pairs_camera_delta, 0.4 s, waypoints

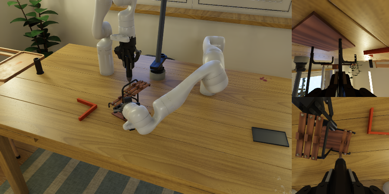R -84 -161 1232, 1 83 55, -89 -24 38, 30. L -104 40 1213, -29 -14 95, -95 19 -27, 6. Camera 814, -1 -82 -57

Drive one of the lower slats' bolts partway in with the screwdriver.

R: position x=+0 y=+7 z=+6 rotation rx=+0.0 ry=+0.1 rz=-0.3 grip=-10 | L: position x=+1 y=+7 z=+5 rotation rx=-0.1 ry=+0.3 rz=-0.6 grip=-6
